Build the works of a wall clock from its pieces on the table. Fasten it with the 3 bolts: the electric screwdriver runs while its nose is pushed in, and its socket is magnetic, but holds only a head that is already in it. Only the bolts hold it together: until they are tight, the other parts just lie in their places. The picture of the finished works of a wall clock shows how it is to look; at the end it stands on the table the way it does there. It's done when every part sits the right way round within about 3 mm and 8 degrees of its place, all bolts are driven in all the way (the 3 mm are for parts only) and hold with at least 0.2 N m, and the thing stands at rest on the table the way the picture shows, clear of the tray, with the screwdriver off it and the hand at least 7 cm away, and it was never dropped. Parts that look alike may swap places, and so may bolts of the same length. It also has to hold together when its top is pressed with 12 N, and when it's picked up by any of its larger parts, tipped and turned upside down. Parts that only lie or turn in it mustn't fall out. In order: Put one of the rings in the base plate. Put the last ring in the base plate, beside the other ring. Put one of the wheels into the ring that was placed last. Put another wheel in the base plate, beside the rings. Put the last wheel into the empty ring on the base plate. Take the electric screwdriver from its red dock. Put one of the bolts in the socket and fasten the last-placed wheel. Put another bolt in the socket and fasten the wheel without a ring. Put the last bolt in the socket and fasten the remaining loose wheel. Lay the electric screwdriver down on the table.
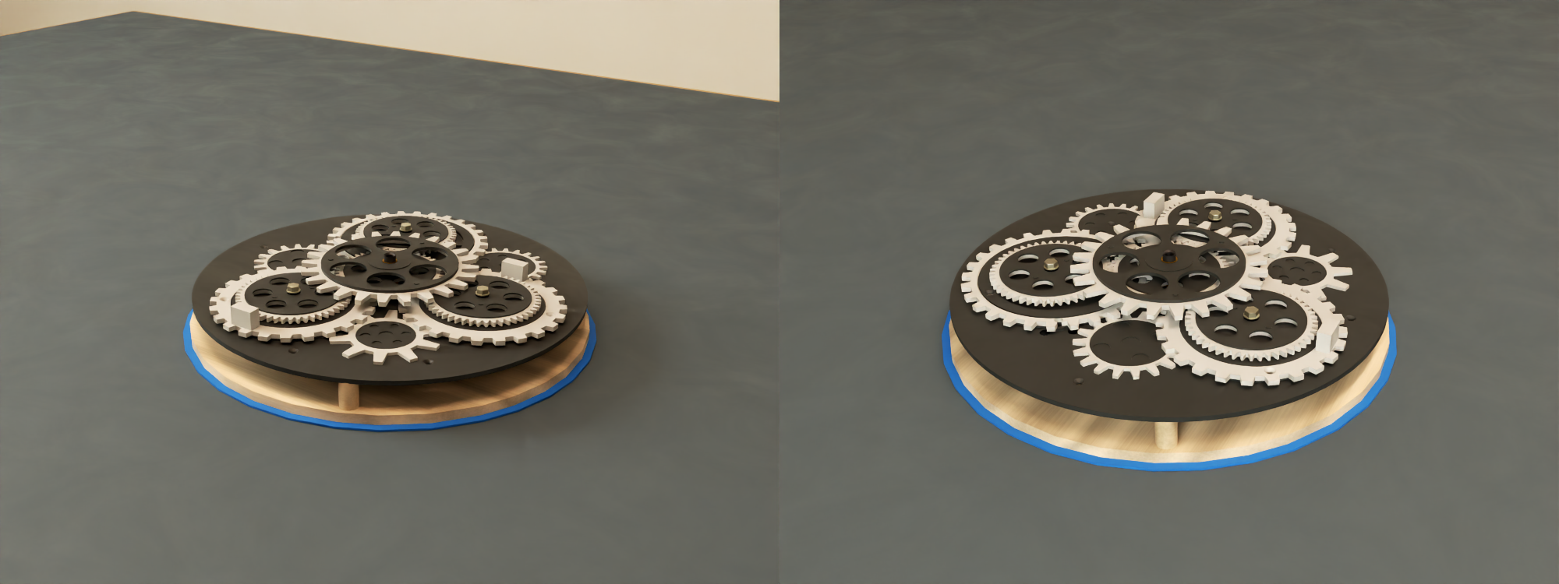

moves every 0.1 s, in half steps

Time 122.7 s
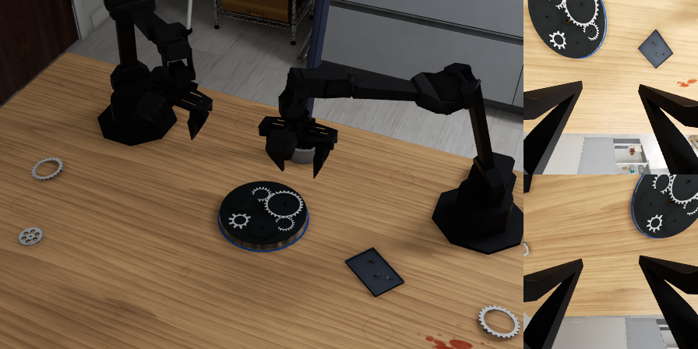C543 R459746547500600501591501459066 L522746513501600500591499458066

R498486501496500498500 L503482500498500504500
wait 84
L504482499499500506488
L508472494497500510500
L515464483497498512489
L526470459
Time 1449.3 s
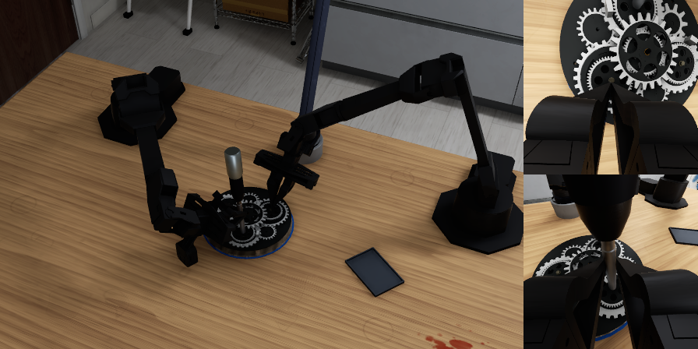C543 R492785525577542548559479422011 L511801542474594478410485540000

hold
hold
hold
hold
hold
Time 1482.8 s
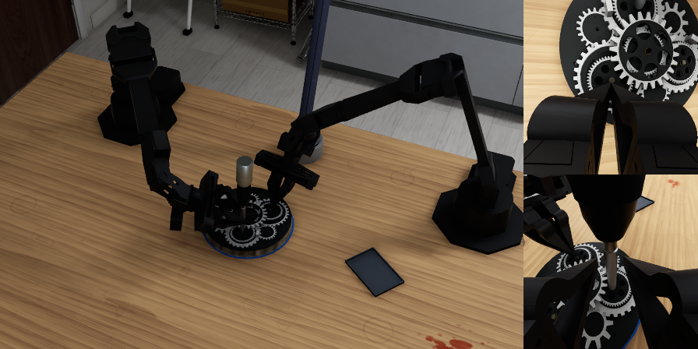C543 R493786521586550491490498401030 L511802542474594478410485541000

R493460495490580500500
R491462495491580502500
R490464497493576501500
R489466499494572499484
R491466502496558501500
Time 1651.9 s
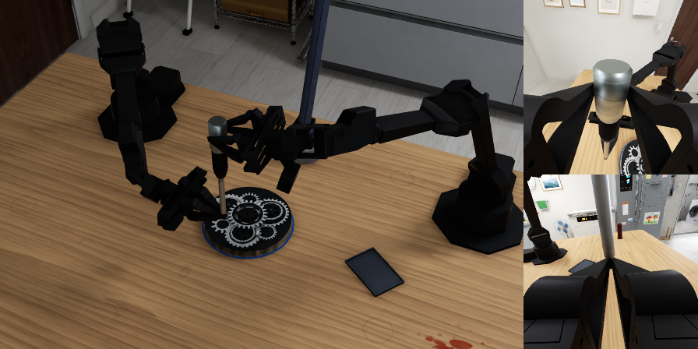C543 R481758495585510449449498414002 L483703495407513535535499594035

hold
hold
hold
hold
hold
hold
hold
hold
hold
hold
hold
hold
hold
hold
R497440502
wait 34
R497450502492500496500
R497462502
R495466504493498495500
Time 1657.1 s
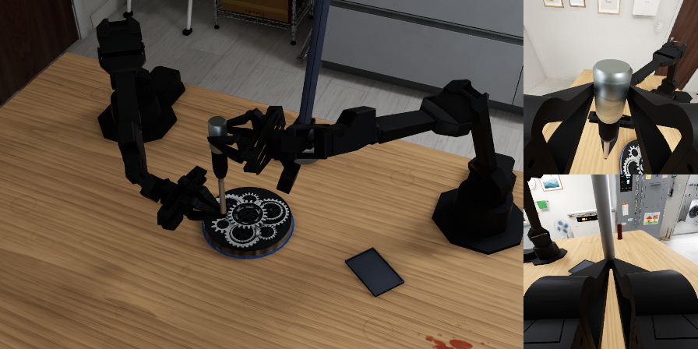C543 R481757495585509449449497414002 L483703495407513535535499594035

hold
R495466504493500495500
R495466504493500495500
R497464502 L512466508
R497460502494500492500 L511474507498502504500
R497454502 L509484505
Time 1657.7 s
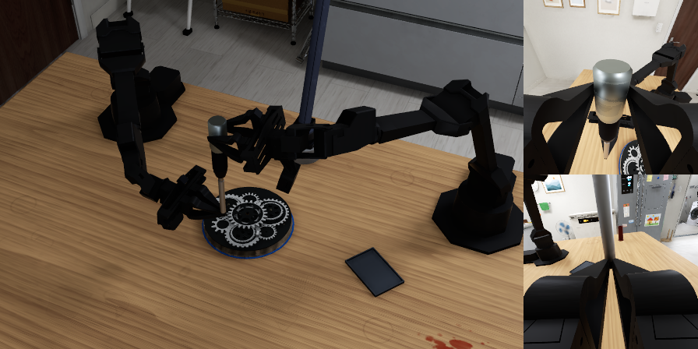C543 R481756496586508450450498414002 L483703495407512535536498593035

R498446501493500491500 L507494505498502501500
R498432501490500490500 L503508500500502497500
R500410503486500488500 L499528498501502492500
R500404503484500487500 L495534497
R496406501484502490500 L495532497
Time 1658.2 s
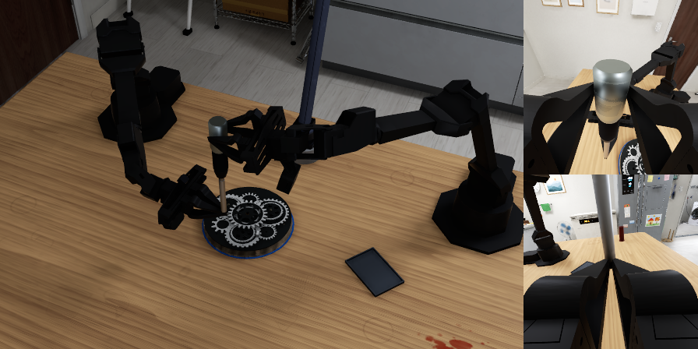C543 R481756496586507450450498413001 L483704496408513536536498593035

R493426498488502492500 L499510498500500497500
R493454495493504495500 L507478502498500504500
R493468495496504498500 L509462505498498507500
R493468495 L511460507
hold
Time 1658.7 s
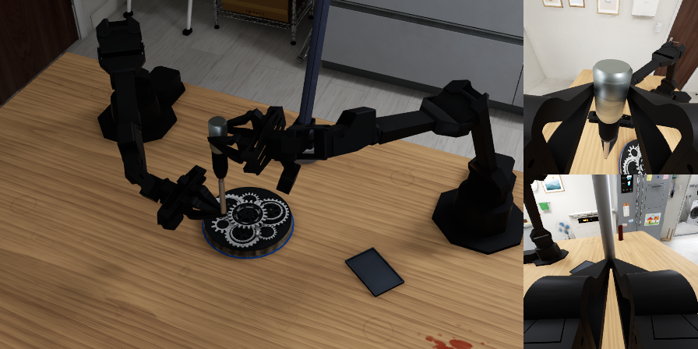C543 R481757496586509449449498414001 L483703495407512536536499593035

hold
L510464510498500507500
hold
hold
hold
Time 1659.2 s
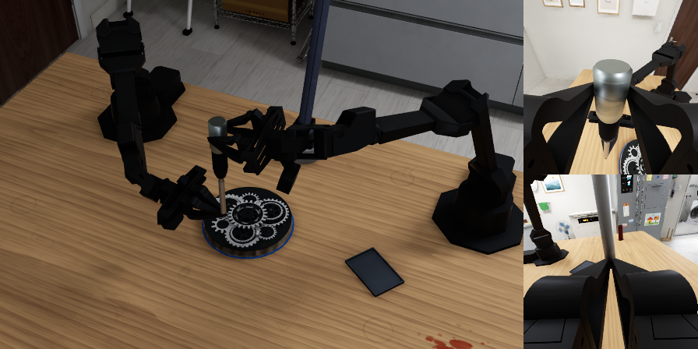C543 R481757496586509449449498414001 L483704495407512536536499593035

hold
hold
hold
hold
hold
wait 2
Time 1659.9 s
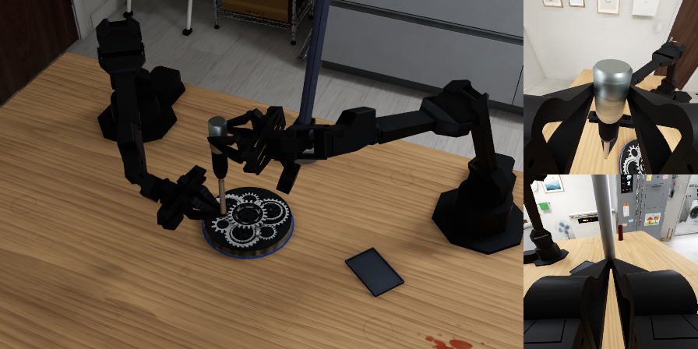C543 R481757495586508449449498414001 L483704495407512536536499593035

hold
hold
hold
hold
hold
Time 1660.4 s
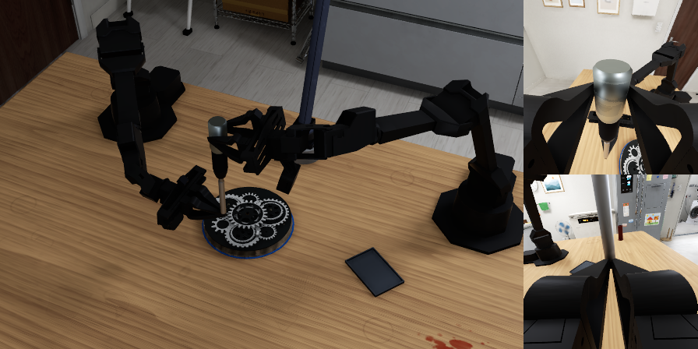C543 R481757495586508449449498414001 L483704495407512536536499593035

hold
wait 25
R496466498495502497514
R496466498495502497506
hold
hold
